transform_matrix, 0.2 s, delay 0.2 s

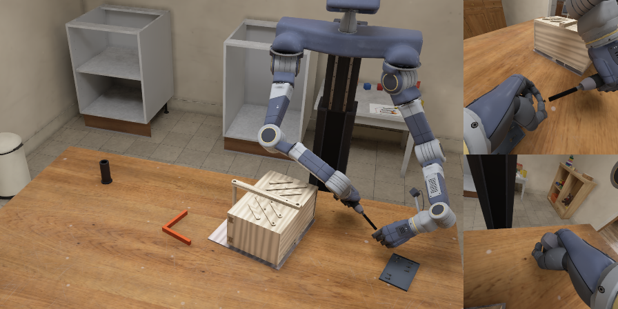R 295 78 60, -21 -21 -96, -78 62 4, 0, tips 35 64 103, 20 38 68, 5 37 67, -9 33 63, -22 31 61. L 443 227 66, -47 -42 -78, -69 72 2, 0, tips 19 -39 106, 19 -52 108, 7 -44 64, -10 -42 57, -22 -41 52. Base. Camera 1864 80 1230, -81 -23 -53, -28 96 2
right matrix: -0.586 -0.783 -0.207 0.295 -0.757 0.620 -0.205 0.078 0.289 0.037 -0.956 0.060; gripper: 0.000; thumb: 0.035 0.064 0.103; index: 0.020 0.038 0.068; middle: 0.005 0.037 0.067; ring: -0.009 0.033 0.063; little: -0.022 0.031 0.061
left matrix: -0.549 -0.692 -0.468 0.443 -0.548 0.721 -0.423 0.227 0.630 0.024 -0.776 0.066; gripper: 0.000; thumb: 0.019 -0.039 0.106; index: 0.019 -0.052 0.108; middle: 0.007 -0.044 0.064; ring: -0.010 -0.042 0.057; little: -0.022 -0.041 0.052
base: 0.000 0.000 0.000

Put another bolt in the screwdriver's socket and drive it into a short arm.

right matrix: -0.586 -0.784 -0.203 0.295 -0.759 0.619 -0.201 0.078 0.284 0.036 -0.958 0.061; thumb: 0.034 0.064 0.102; index: 0.021 0.045 0.060; middle: 0.006 0.044 0.060; ring: -0.010 0.043 0.053; little: -0.022 0.041 0.046
left matrix: -0.579 -0.559 -0.594 0.438 -0.534 0.810 -0.243 0.226 0.617 0.176 -0.767 0.069; thumb: 0.018 -0.043 0.104; index: 0.019 -0.049 0.107; ring: -0.010 -0.042 0.058
